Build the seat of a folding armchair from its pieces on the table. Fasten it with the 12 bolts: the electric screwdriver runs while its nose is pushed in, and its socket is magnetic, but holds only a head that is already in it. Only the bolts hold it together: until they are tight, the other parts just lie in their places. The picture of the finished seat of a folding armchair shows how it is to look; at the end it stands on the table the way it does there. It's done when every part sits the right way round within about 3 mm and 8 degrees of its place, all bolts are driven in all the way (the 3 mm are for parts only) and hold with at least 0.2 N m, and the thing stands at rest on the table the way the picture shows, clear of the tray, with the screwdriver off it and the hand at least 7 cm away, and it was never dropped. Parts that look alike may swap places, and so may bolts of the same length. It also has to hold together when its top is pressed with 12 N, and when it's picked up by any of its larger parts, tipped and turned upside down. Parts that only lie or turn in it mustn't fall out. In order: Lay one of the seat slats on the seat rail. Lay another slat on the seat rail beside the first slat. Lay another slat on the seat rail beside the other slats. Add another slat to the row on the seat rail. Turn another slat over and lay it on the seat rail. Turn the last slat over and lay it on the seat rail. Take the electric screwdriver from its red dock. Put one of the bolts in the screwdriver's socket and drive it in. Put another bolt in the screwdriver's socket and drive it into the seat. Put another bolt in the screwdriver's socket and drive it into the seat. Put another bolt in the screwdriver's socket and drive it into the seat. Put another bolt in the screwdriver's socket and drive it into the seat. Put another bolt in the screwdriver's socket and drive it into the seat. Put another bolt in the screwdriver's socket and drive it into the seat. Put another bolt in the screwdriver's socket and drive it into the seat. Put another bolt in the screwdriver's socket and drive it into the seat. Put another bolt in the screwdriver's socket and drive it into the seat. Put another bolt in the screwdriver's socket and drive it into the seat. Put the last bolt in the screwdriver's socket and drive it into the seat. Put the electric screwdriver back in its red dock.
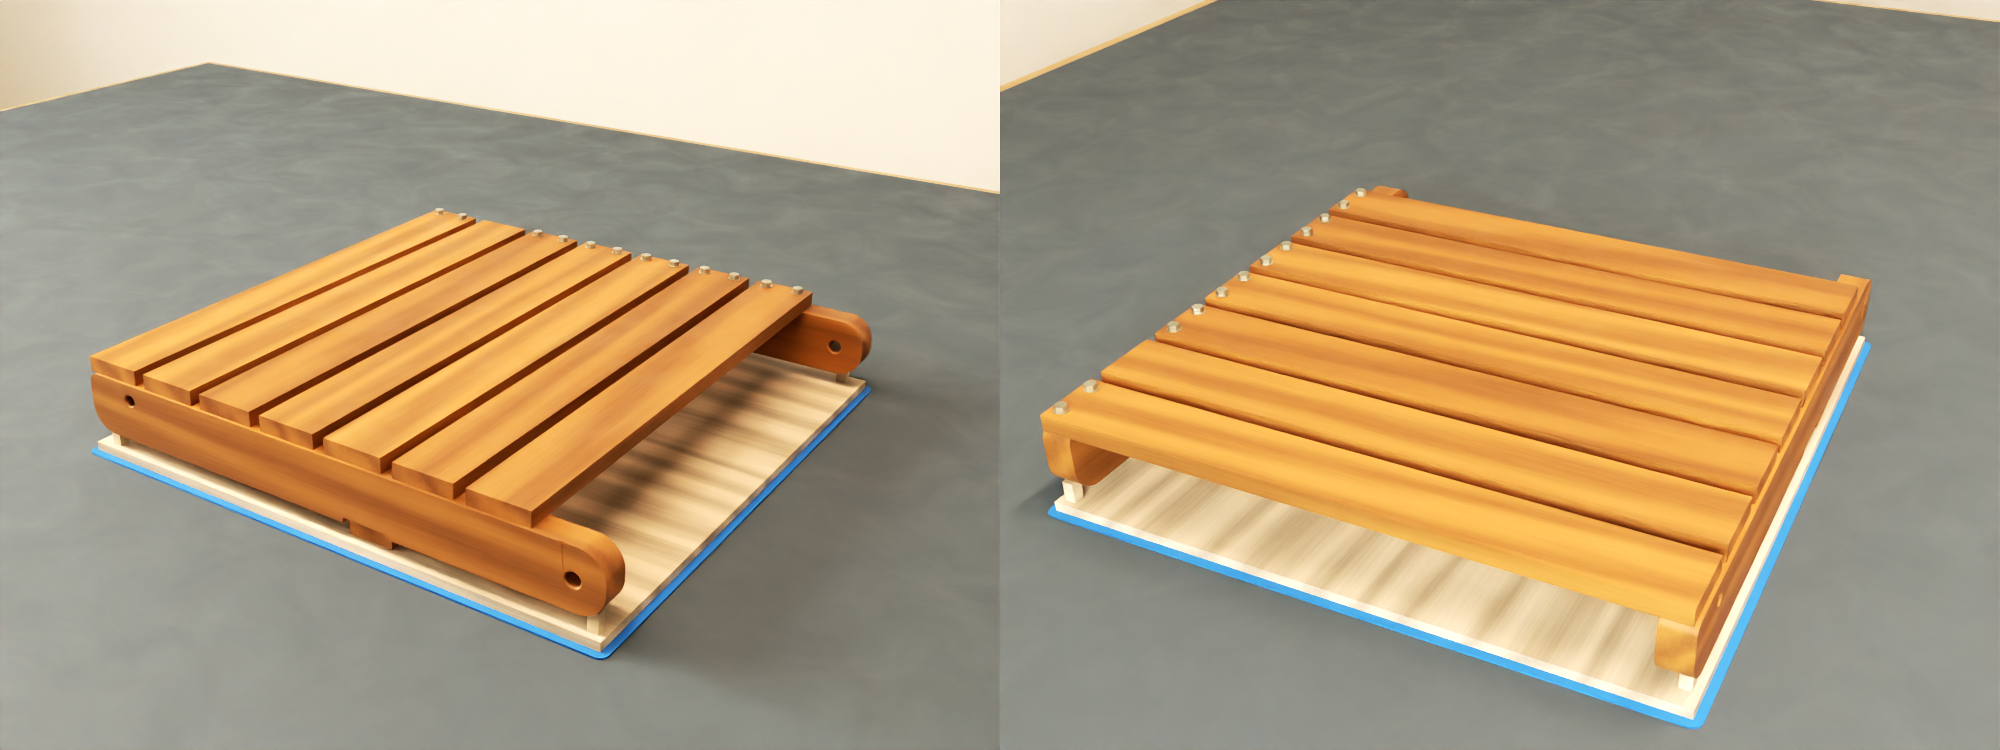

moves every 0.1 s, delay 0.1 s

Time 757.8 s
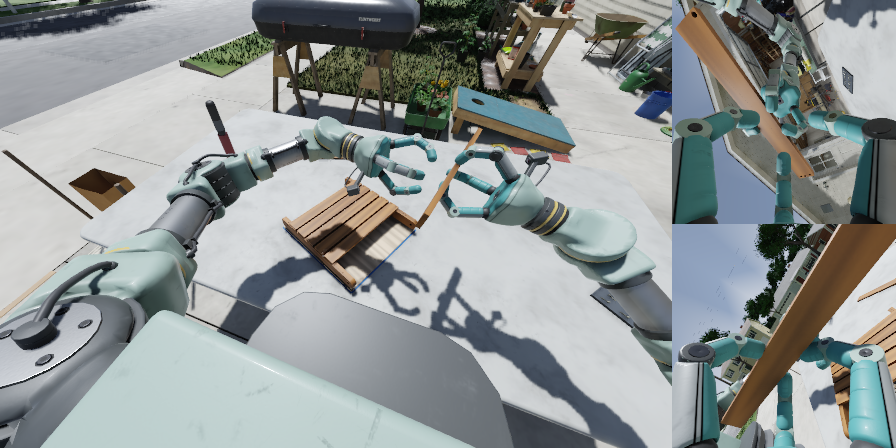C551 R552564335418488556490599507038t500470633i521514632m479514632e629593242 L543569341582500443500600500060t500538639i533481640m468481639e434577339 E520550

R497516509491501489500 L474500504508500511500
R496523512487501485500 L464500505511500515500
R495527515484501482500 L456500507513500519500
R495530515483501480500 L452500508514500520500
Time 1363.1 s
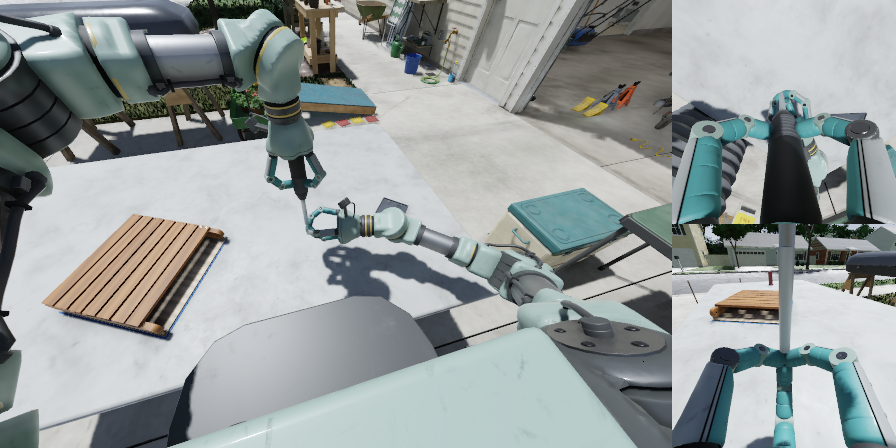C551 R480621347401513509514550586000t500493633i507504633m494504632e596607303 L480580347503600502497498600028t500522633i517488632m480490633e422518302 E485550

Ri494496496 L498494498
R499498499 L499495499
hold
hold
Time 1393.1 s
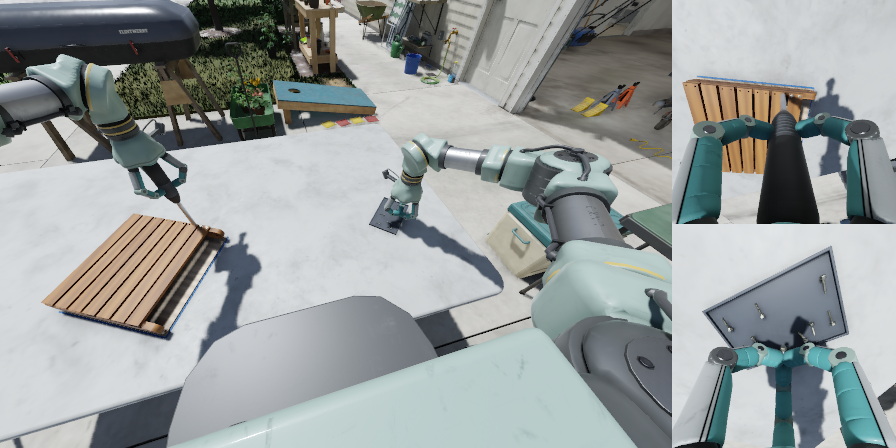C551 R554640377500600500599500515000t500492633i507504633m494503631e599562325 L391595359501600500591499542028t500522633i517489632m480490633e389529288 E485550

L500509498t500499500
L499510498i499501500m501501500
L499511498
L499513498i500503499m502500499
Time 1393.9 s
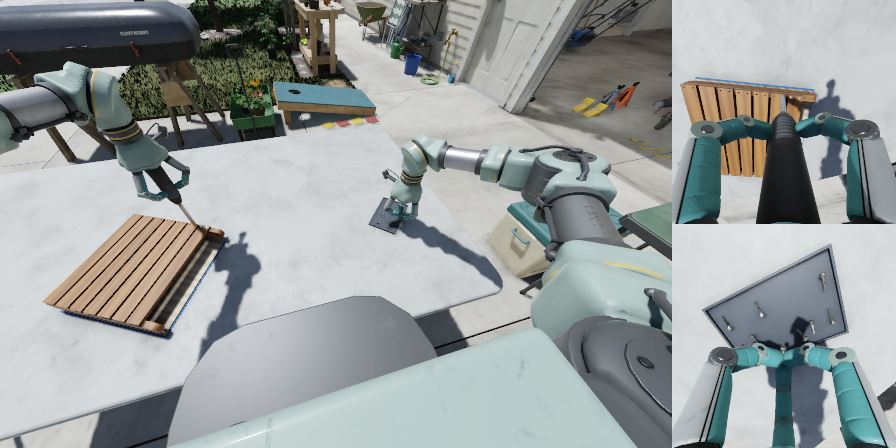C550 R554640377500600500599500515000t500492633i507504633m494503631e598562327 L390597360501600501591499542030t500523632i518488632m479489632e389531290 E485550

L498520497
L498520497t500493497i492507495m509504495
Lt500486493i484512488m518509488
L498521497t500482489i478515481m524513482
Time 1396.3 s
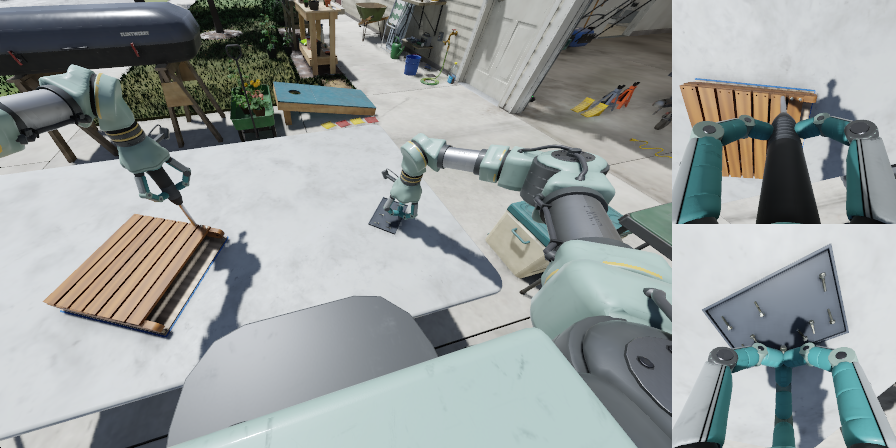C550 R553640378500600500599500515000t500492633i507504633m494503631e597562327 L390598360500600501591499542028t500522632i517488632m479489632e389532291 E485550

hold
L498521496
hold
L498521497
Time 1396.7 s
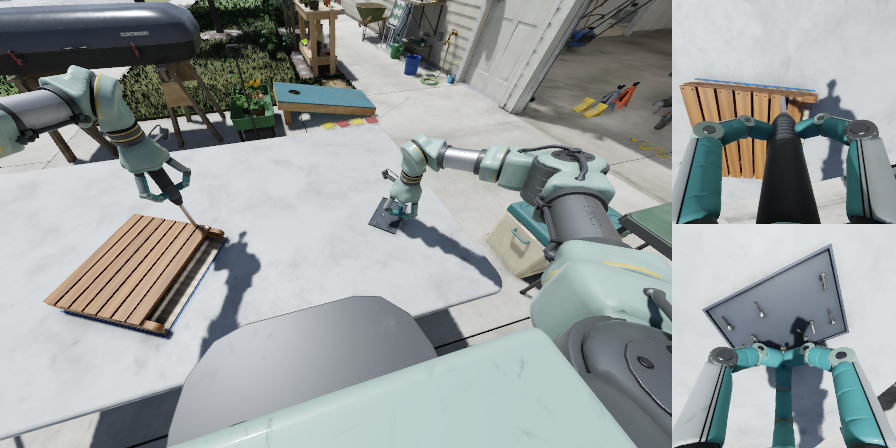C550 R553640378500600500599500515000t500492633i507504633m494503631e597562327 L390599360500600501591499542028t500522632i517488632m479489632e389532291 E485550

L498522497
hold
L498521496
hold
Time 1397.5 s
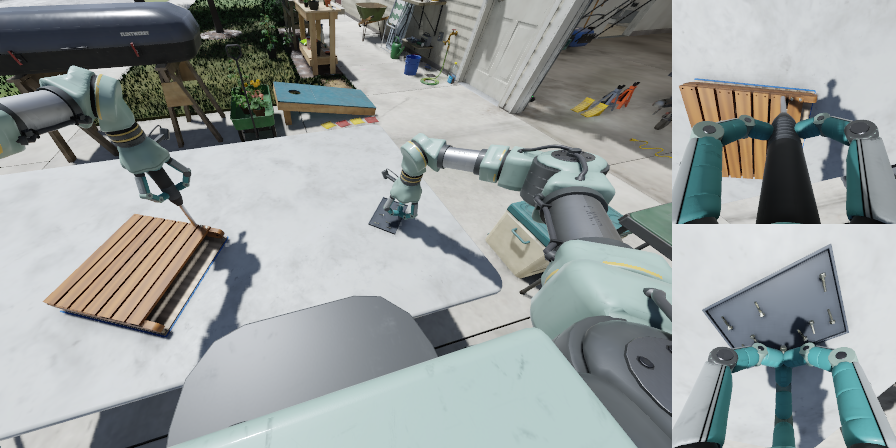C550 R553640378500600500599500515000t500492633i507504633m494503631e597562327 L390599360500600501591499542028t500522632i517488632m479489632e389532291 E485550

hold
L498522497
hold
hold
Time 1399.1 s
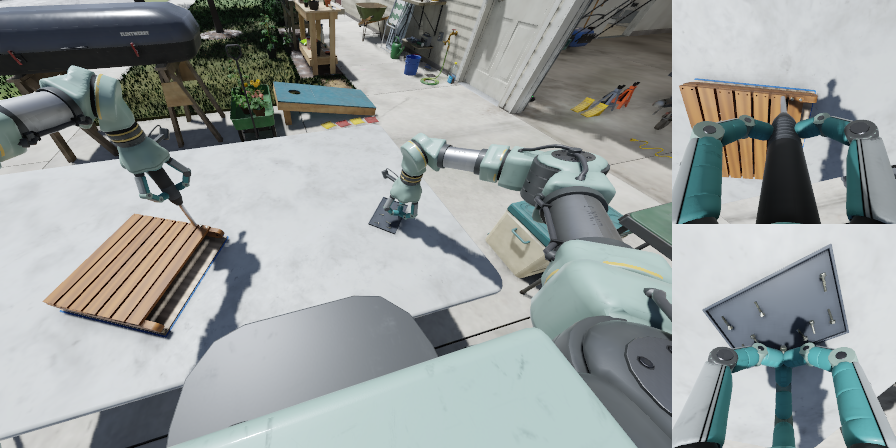C550 R553640378500600500599500515000t500492633i507504633m494503631e597562327 L390599360500600501591499542028t500522632i517488632m479489632e388534290 E485550

hold
hold
hold
hold
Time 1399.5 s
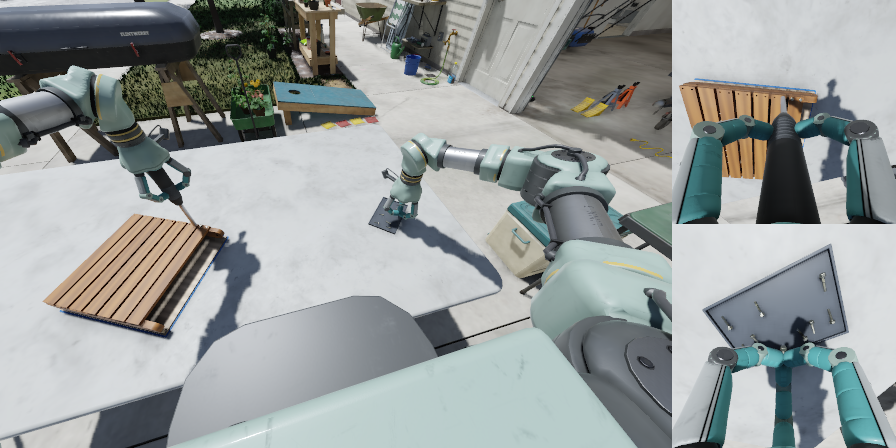C550 R553640378500600500599500515000t500492633i507504633m494503631e597562327 L390599360500600501591499542028t500522632i517488632m479489632e388534290 E485550

hold
hold
hold
hold
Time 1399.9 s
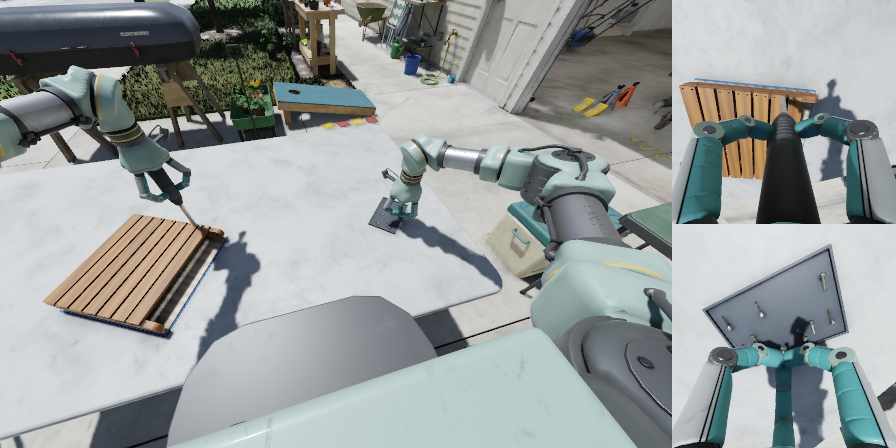C550 R553640378500600500599500515000t500492633i507504633m494503631e597562327 L390599360500600501591499542028t500522632i517488632m479489632e388534290 E485550

hold
hold
hold
hold
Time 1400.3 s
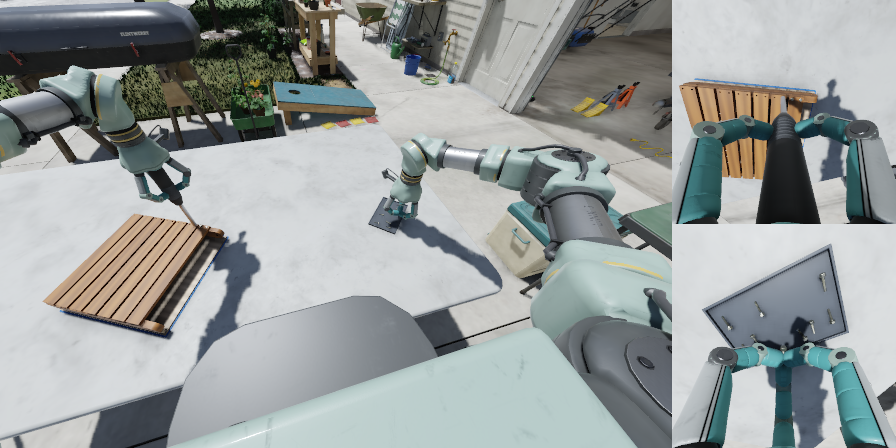C550 R553640378500600500599500515000t500492633i507504633m494503631e597562327 L390599360500600501591499542028t500522632i517488632m479489632e388534290 E485550

hold
hold
hold
hold
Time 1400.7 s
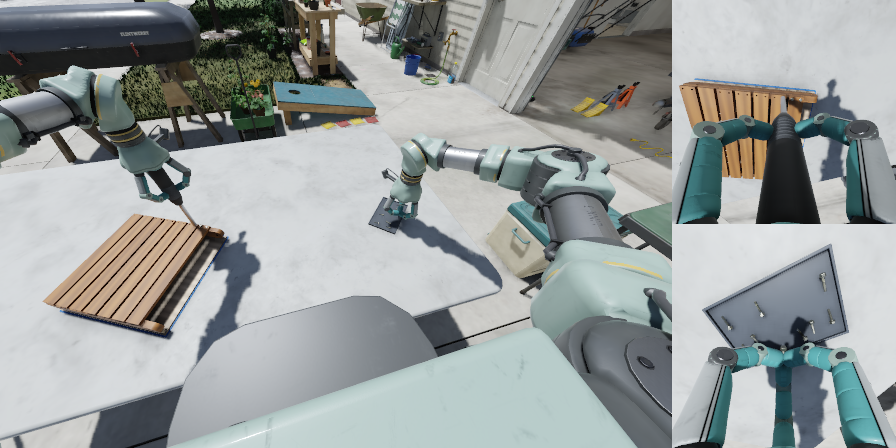C550 R553640378500600500599500515000t500492633i507504633m494503631e597562327 L390599360500600501591499542028t500522632i517488632m479489632e388534290 E485550

hold
hold
hold
hold
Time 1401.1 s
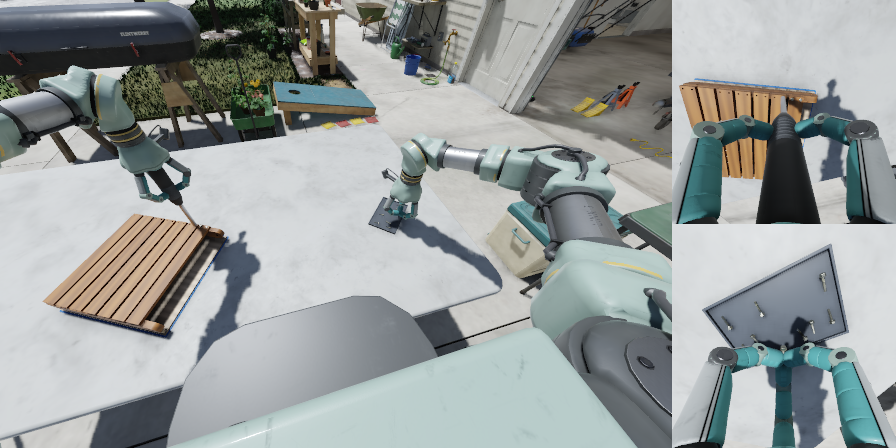C550 R553640378500600500599500515000t500492633i507504633m494503631e597562327 L390599360500600501591499542028t500522632i517488632m479489632e388534290 E485550

hold
hold
hold
hold
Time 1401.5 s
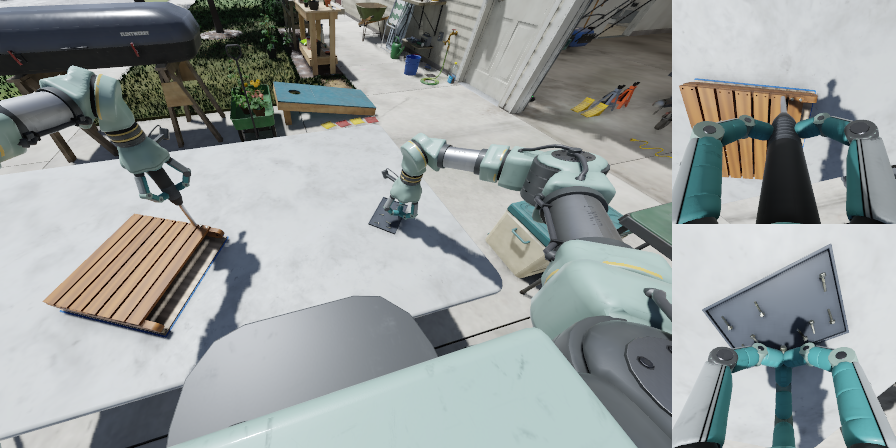C550 R553640378500600500599500515000t500492633i507504633m494503631e597562327 L390599360500600501591499542028t500522632i517488632m479489632e388534290 E485550

hold
hold
hold
hold
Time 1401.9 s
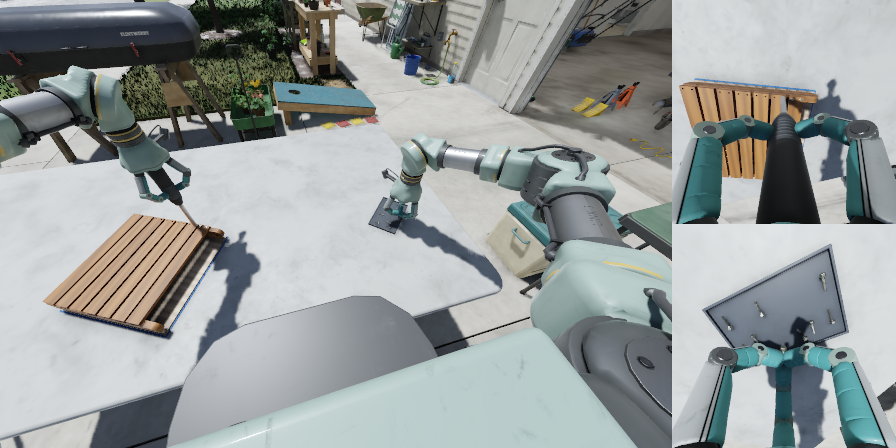C550 R553640378500600500599500515000t500492633i507504633m494503631e597562327 L390599360500600501591499542028t500522632i517488632m479489632e388534290 E485550

hold
hold
hold
hold
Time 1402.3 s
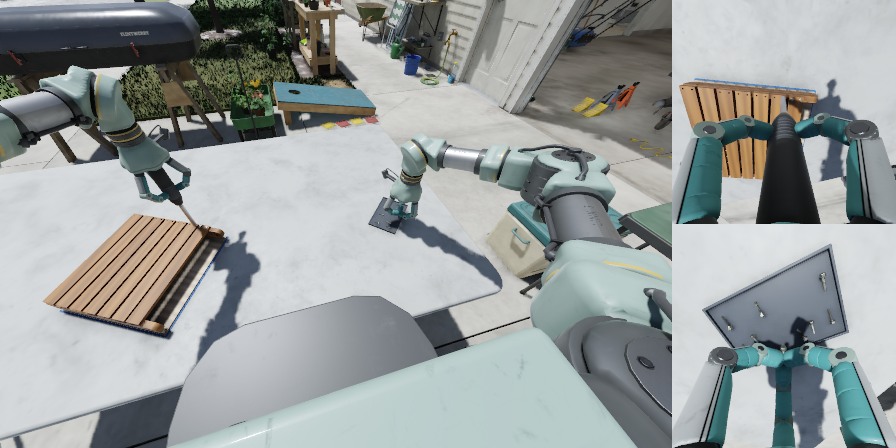C550 R553640378500600500599500515000t500492633i507504633m494503631e597562327 L390599360500600501591499542028t500522632i517488632m479489632e388534290 E485550

hold
hold
hold
hold
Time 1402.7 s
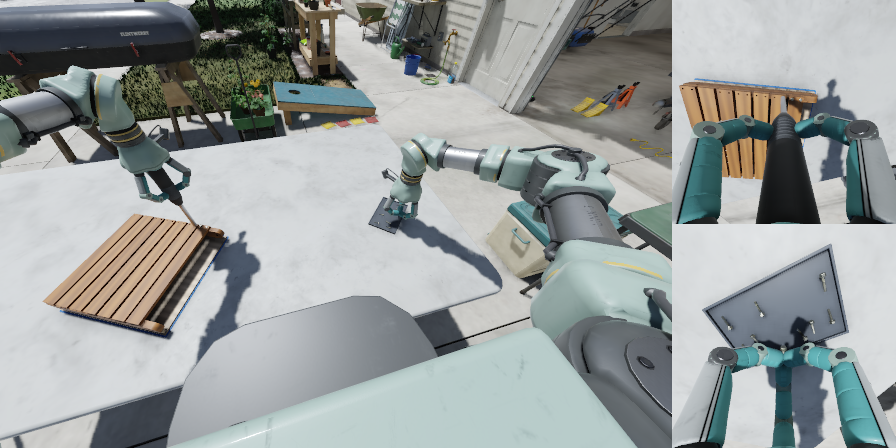C550 R553640378500600500599500515000t500492633i507504633m494503631e597562327 L390599360500600501591499542028t500522632i517488632m479489632e388534290 E485550

hold
hold
hold
hold
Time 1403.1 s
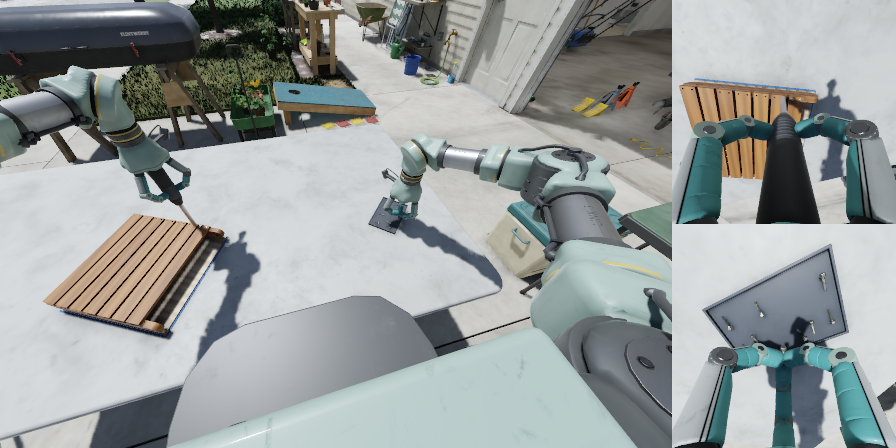C550 R553640378500600500599500515000t500492633i507504633m494503631e597562327 L390599360500600501591499542028t500522632i517488632m479489632e388534290 E485550

hold
hold
hold
hold
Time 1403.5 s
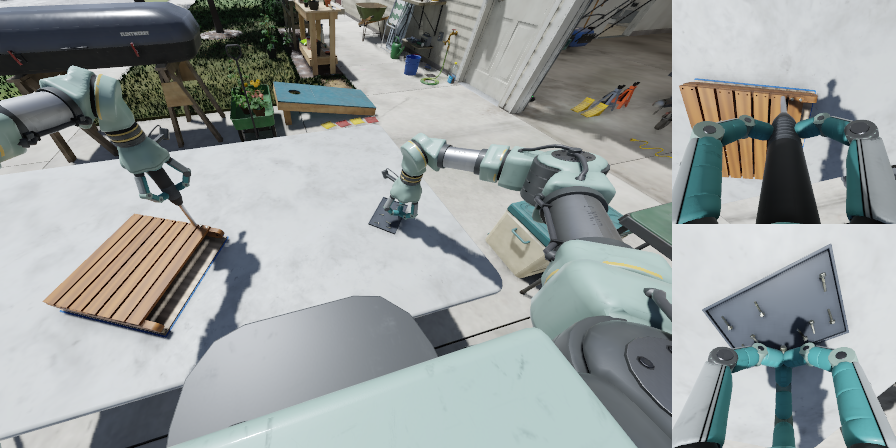C550 R553640378500600500599500515000t500492633i507504633m494503631e597562327 L390599360500600501591499542028t500522632i517488632m479489632e388534290 E485550

hold
hold
hold
hold
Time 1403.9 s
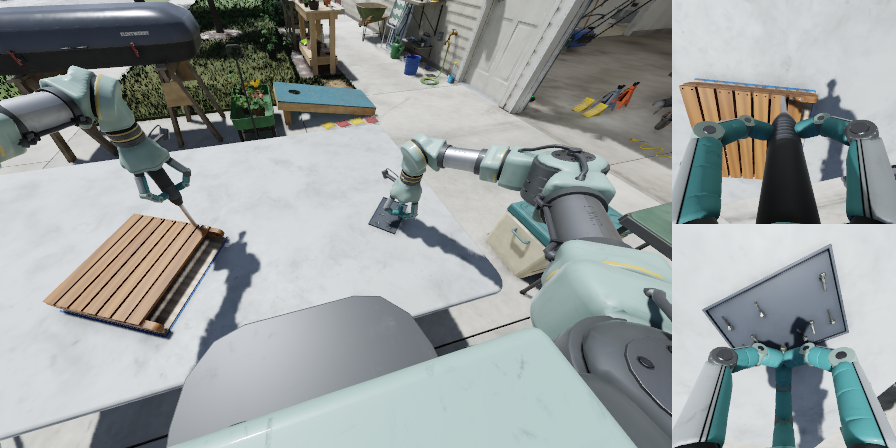C550 R553640378500600500599500515000t500492633i507504633m494503631e597562327 L390599360500600501591499542028t500522632i517488632m479489632e388534290 E485550

hold
hold
hold
hold
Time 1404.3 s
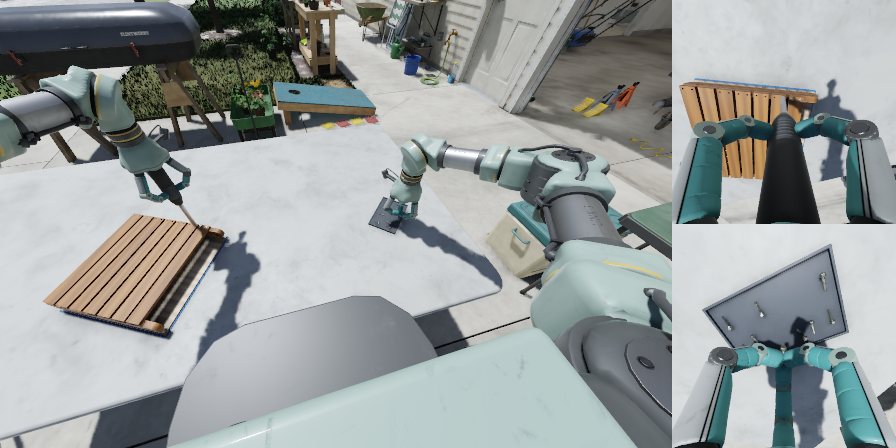C550 R553640378500600500599500515000t500492633i507504633m494503631e597562327 L390599360500600501591499542028t500522632i517488632m479489632e388534290 E485550

hold
hold
hold
hold
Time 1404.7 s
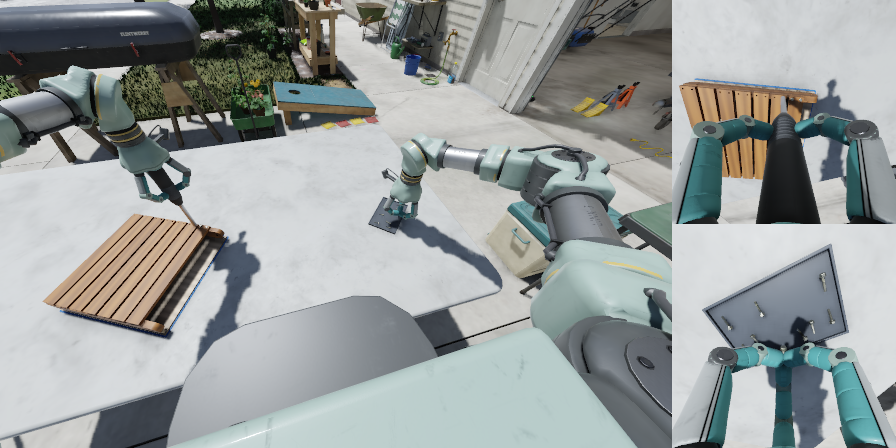C550 R553640378500600500599500515000t500492633i507504633m494503631e597562327 L390599360500600501591499542028t500522632i517488632m479489632e388534290 E485550

hold
hold
hold
hold
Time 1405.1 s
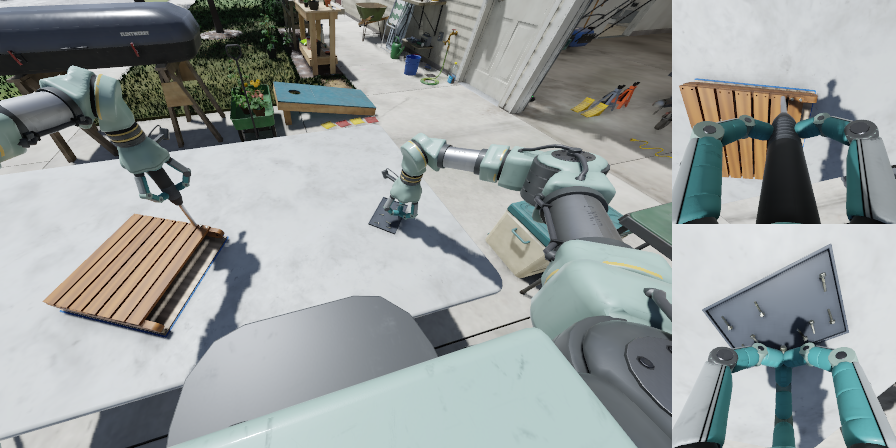C550 R553640378500600500599500515000t500492633i507504633m494503631e597562327 L390599360500600501591499542028t500522632i517488632m479489632e388534290 E485550

hold
hold
hold
hold
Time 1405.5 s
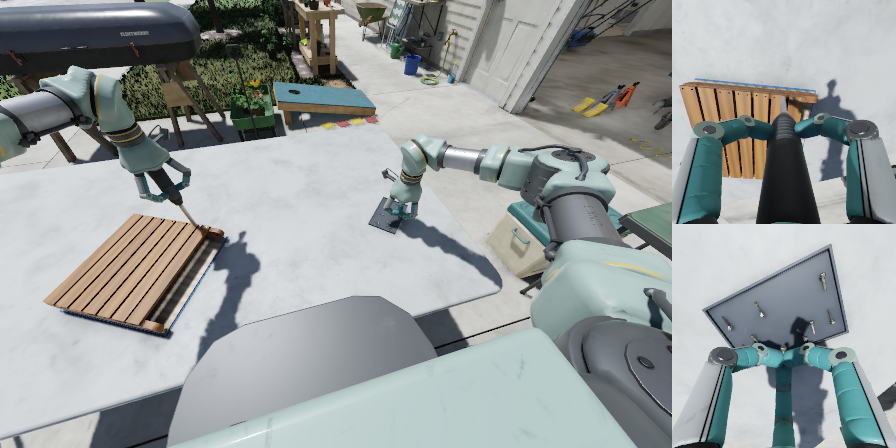C550 R553640378500600500599500515000t500492633i507504633m494503631e597562327 L390599360500600501591499542028t500522632i517488632m479489632e388534290 E485550

hold
hold
Lt500485490i481513484m521511485
R498494500 L498516496t500493496i490507494m511506494
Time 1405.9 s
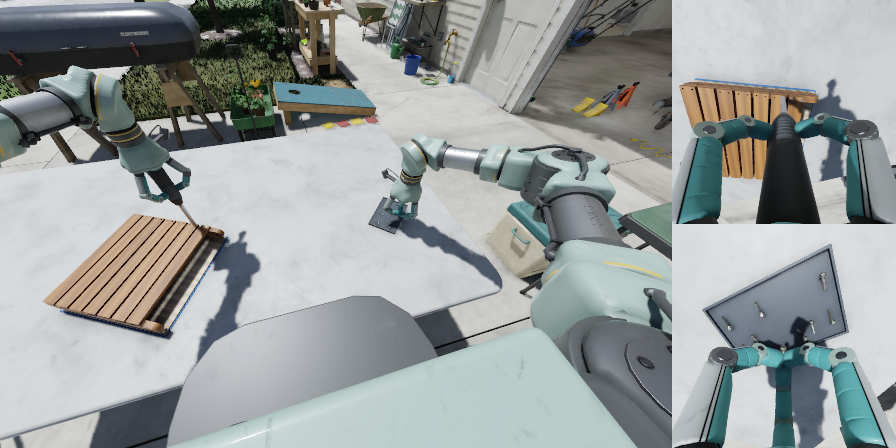C550 R553640378500600500599500515000t500492633i507504633m494503631e597562327 L390599360500600501591499542028t500522632i517488632m479489632e388534290 E485550

R497487500 L499508496t500501500i500500501m500500501
R491481497501498504500 L499501496i500499500m499500500
R483478493501494510500 L500497497
R474481487502491516500 L500494497i499500499
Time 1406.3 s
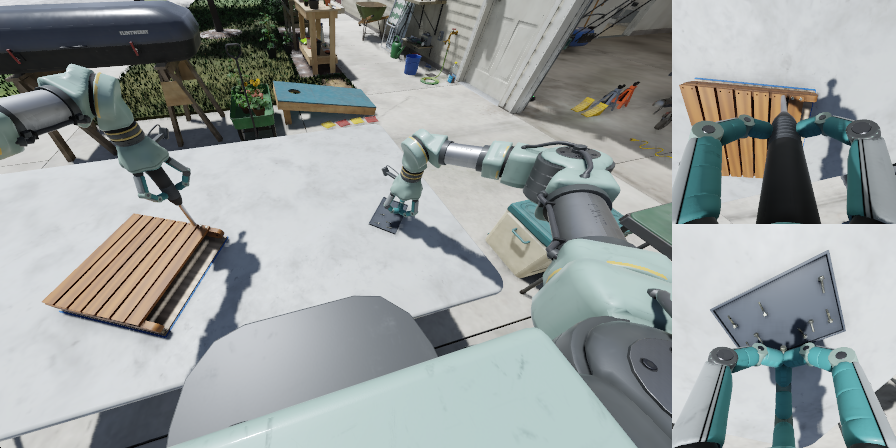C550 R552636377499600501599501516000t500492633i507504633m494503631e599560326 L390598359500600500591500542031t500524633i518488633m478489633e389533289 E485550

R466486483503488521500 L501494497i499503499m502500499
R462492481505487523500 L501495497t500491496i490508493m512505494
R460493482506487524500 Lt500484491i482512486m520510487
R459493482507487524500 L501495498t500481487i477514480m523513482
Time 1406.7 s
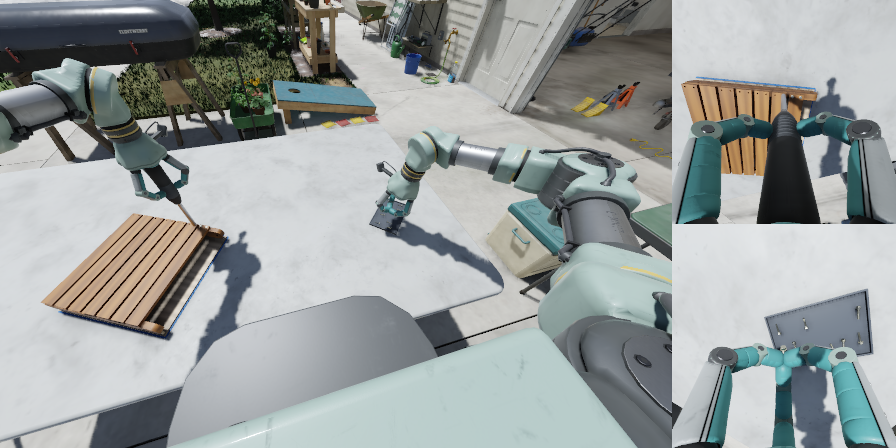C551 R540631372475597502592524530000t500492633i507503633m494503631e605562321 L391597359501600500591500542030t500523633i518489633m479489632e389532288 E485550

R459493482508488525500 L501494498t500482488m522513483
R458493481509488525500 L500488498i478513481
R458493481510489524500 L500480498
R458493481511490524500 L500475498m521513483
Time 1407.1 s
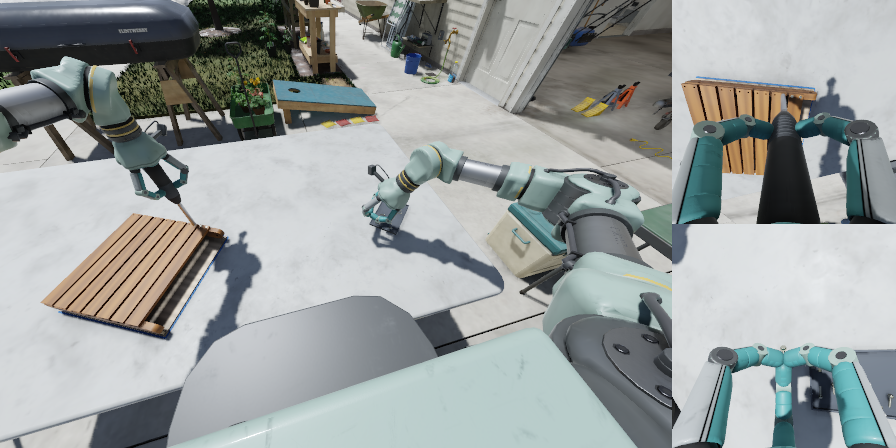C551 R524628365445583505575546548000t500492633i507503633m494503631e609569316 L391596359501600499591500542028t500522633i517489633m480489632e389531288 E485550

R458493482512490524500 L500473498i478513482m521513484
R457492482513491524500 L504479496500500499500
R456492483514492524500 L510486495500499498500
R456492481514493524500t500504498i495497496 L522493493500499495500
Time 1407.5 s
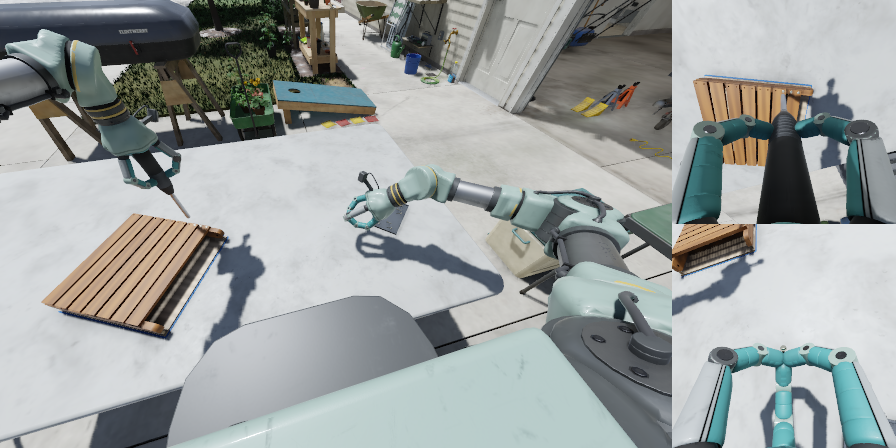C551 R507625359422562507551557564000t500492633i507503633m494503631e609579313 L391587359501600500591499541028t500522633i517489633m480489632e390526288 E485550

R457494480514494524500 L534494492500499492500i479513482
R460495479514495523500 L545493491500500489500t500483488
R462495480514496522500t500504497 L551492491500500488500m520513484
R470495485512498518500 L552491490500499488500
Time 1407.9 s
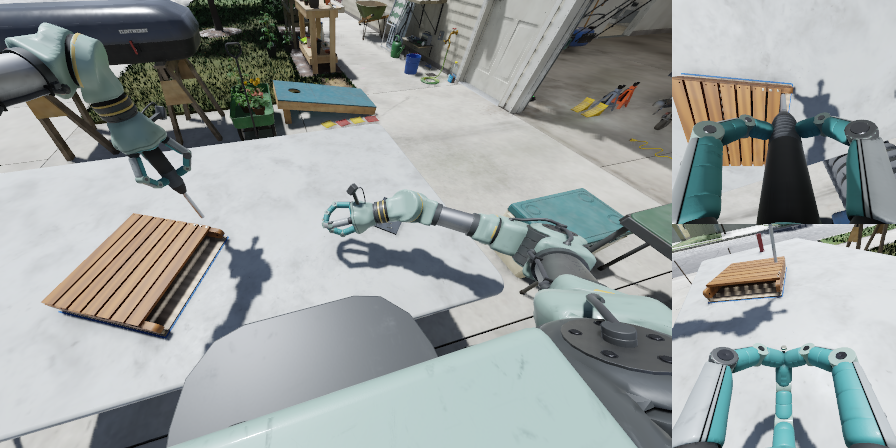C551 R490622352406533508526556578000t500492633i506504633m494503632e604595309 L403585357510599500590491542028t500522633i517489633m480489632e389525286 E485550

R478496489509499513500 L551489489500499488500
R488497494 L551488489500499487500
R494498496502500503500 L552488489499499487500
R499498499501500501500 L552489490499499487500m520513485
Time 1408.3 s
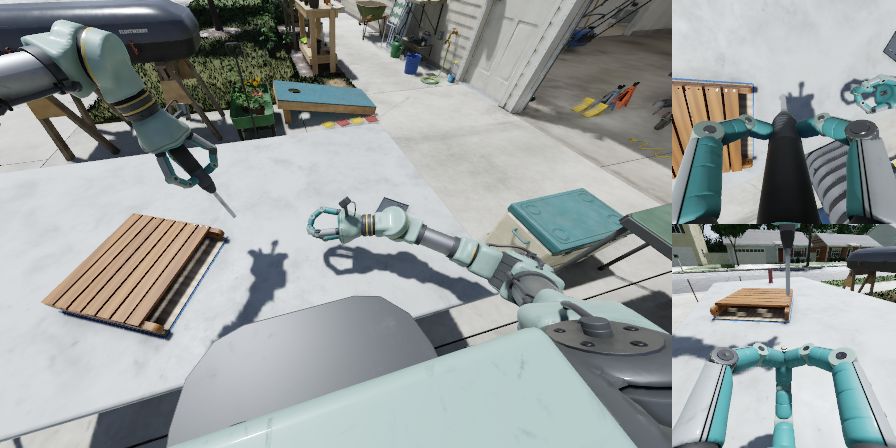C551 R480621348401515509515550585000t500492633i506504633m494503632e597608303 L423582353526597500587477543028t500522633i517489633m480489632e388526286 E485550

L552489492500499487500
L551489491500499487500i479512483
L550489489500500488500
L543493489500500490500
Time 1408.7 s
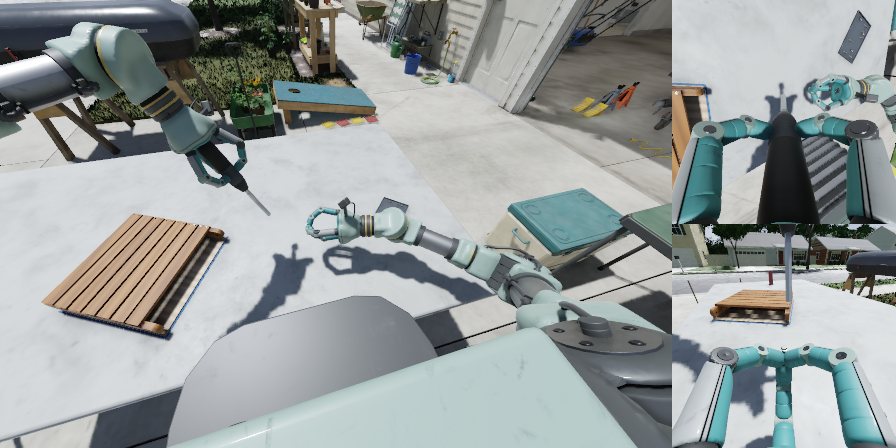C551 R480621348401513509514550586000t500492633i506504633m494503632e596609302 L443578351541591500581463545028t500522633i517489633m480489632e388529287 E485550

L534498491500500492500
L522503495
L512504497500500497500
L504503498
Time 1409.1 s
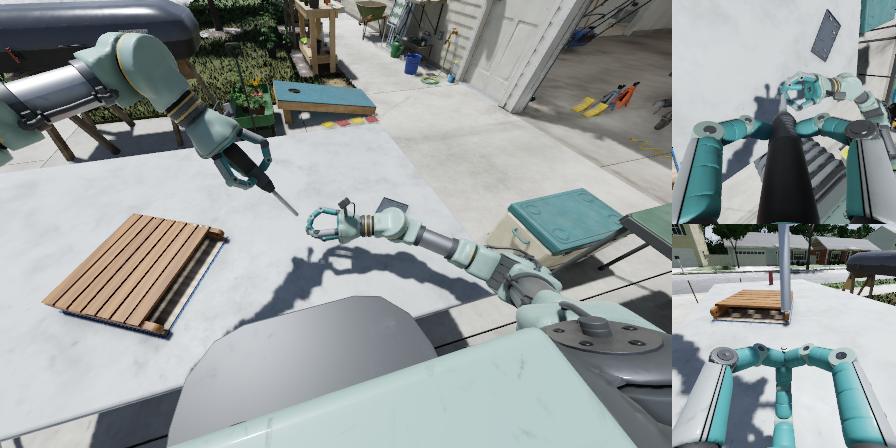C551 R480621348401513509514550586000t500492633i506504633m494503632e596609302 L457577348551586500577455545028t500522633i517488633m479489632e389532289 E485550

hold
L499498498500500500500
hold
hold
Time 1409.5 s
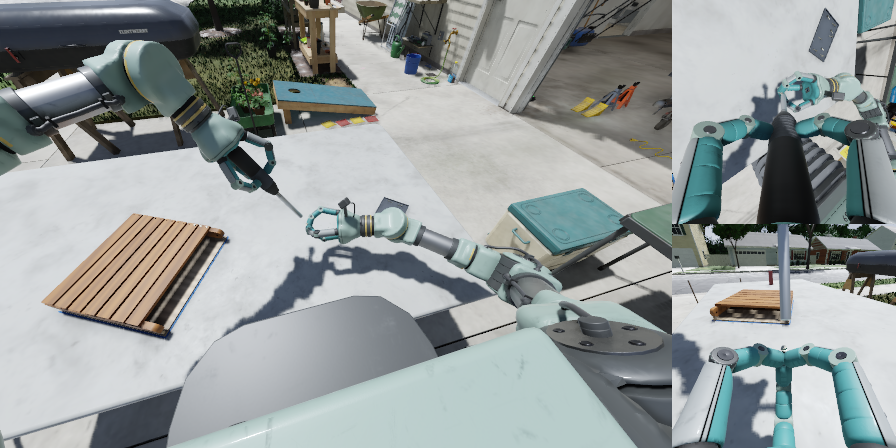C551 R480621348401514509514550586000t500492633i506504633m494503632e596609302 L458579348552586500577454545028t500522633i517488633m479489632e389534289 E485550

L500498499m519513485
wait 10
Lm519513486
hold
hold
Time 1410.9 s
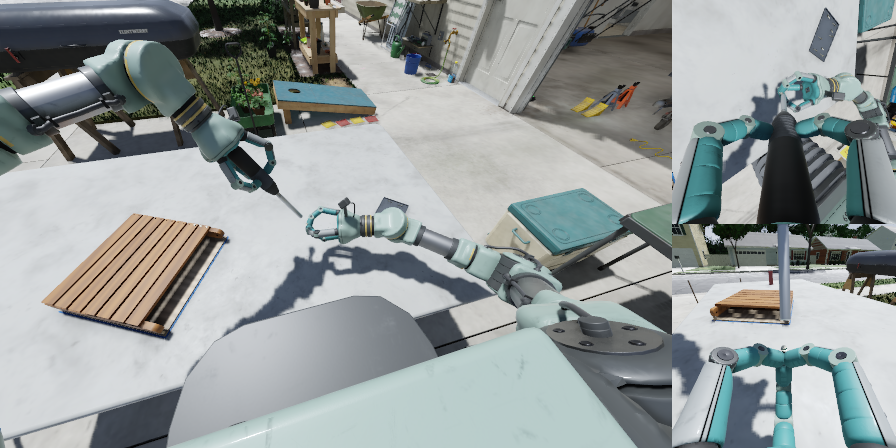C551 R480621348401514509514550586000t500492633i506504633m494503632e596609302 L458579348552586500577454545028t500522633i516488633m479489632e389534289 E485550

hold
hold
hold
hold
hold
Li480512484
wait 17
Lt500483487m519514486
hold
hold
hold
hold
Lt500483488i481512485m518513487
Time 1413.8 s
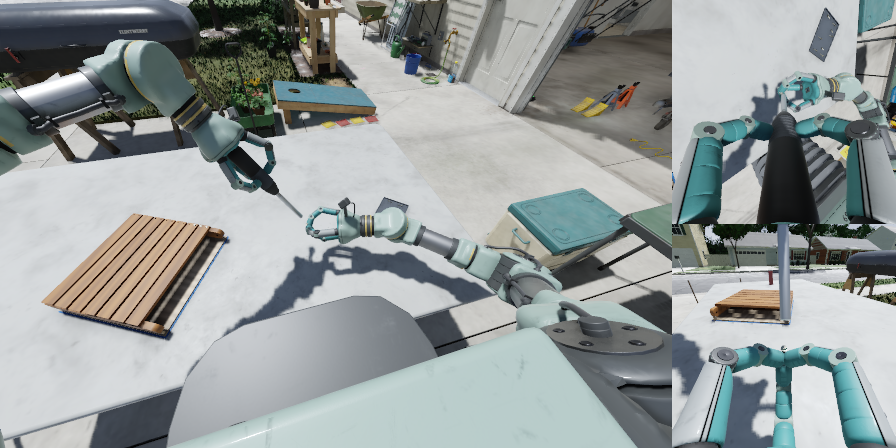C551 R480621348401514509514550586000t500492633i506504633m494503632e596609302 L458579348552586500577454545028t500522633i516488633m479489632e389534289 E485550

hold
Lt500484488
Li482512485m518513488
hold
Lm517513488
Li482512486
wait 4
Lm517512488
hold
L501501501498500500500i483512486
L503505503497501500500
L505508502
L505508499
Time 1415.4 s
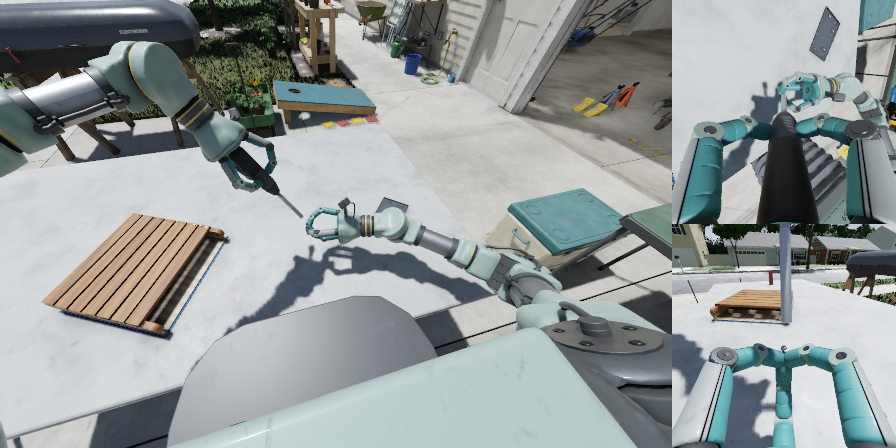C551 R480621348401514509514550586000t500492633i506504633m494503632e596609303 L459580349552586498577455545028t500522633i516488633m479489632e391534291 E485550

L503506497500500501500
L502505497
L502504497
L502503497
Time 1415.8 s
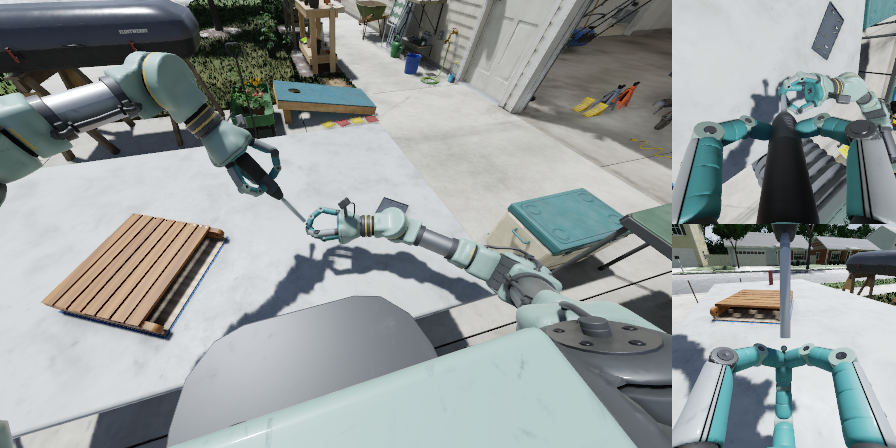C551 R480621348401514509514550586000t500492633i506504633m494503632e596609302 L460583349551586497577456545028t500522633i516488633m479489632e392536292 E485550

R500498499 L502501498500500501500
L502500498
L503499498500500502500
L503498498
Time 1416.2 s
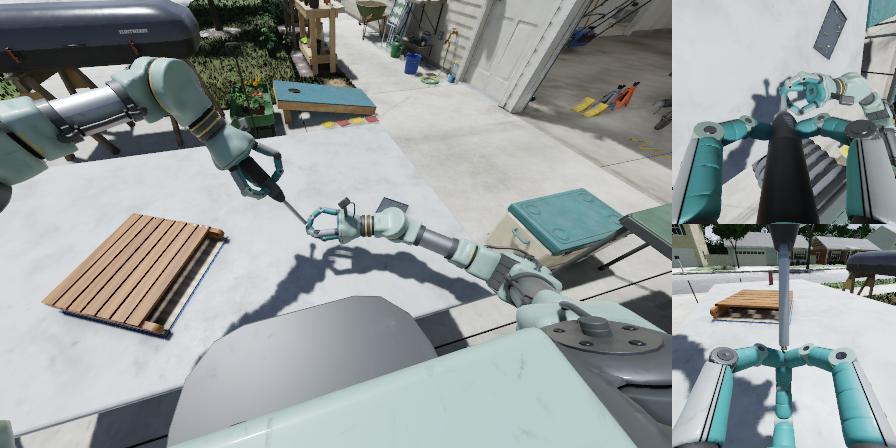C551 R480621348401514509514550585000t500492633i506504633m494503632e596609302 L461585348550586496578457546028t500522633i516488633m479489632e392536292 E485550

L503497498
L503497499500500501500
L504495499501500503500
L506494499501500505500
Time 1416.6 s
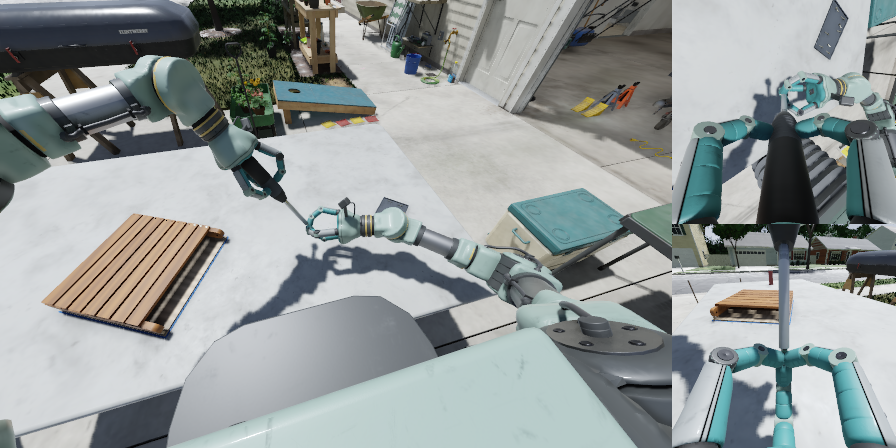C551 R480621348401514509514550586000t500492633i506504633m494503632e596609302 L462585348549587496578458546028t500522633i516488633m479489632e393536293 E485550

L509493498501500507500
L512493498501500509500
L514492497501500511500
L515492496501500513500
